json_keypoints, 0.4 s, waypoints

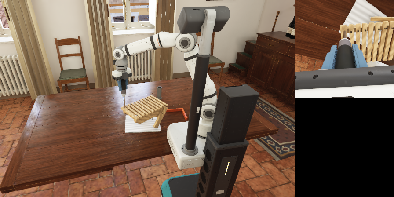R 303 465 313, 0 0 -100, 48 -88 0, 31. Base. Camera -795 508 874, 85 -15 -50, -18 -98 0
{"arm": {"points": [303.6, 464.9, 432.9, 291.2, 487.4, 312.9, 315.7, 442.8, 312.8]}, "base": [0.0, 0.0, 0.000]}

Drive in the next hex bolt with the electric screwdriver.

{"arm": {"points": [303.4, 464.8, 428.9, 298.6, 474.2, 308.9, 308.4, 456.3, 308.9]}, "base": [0.3, 0.1, -0.001]}
